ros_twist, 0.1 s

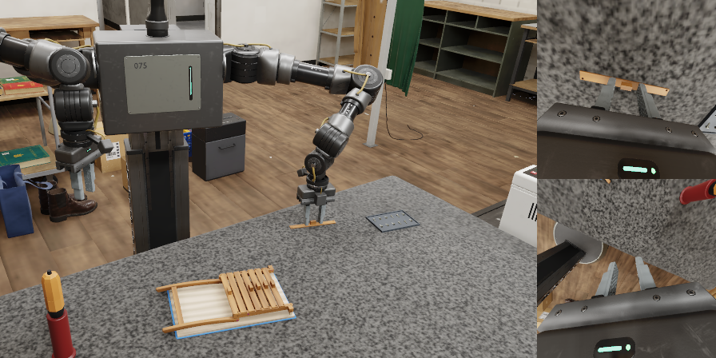R 450 -242 272, 0 0 -100, 81 -59 0, 32. L 333 423 18, 0 0 -100, 5 100 0, 38. Base. Camera 1549 -213 829, -84 33 -44, 34 94 5

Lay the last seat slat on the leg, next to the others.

right_twist: {linear: {x: 0.000, y: 0.000, z: 0.000}, angular: {x: 0.00, y: 0.00, z: 0.00}}
right_gripper: {position: 0.032}
left_twist: {linear: {x: 0.000, y: 0.000, z: 0.000}, angular: {x: 0.00, y: 0.00, z: 0.00}}
left_gripper: {position: 0.000}
cmd_vel: {linear: {x: 0.000, y: 0.000}, angular: {z: 0.00}}
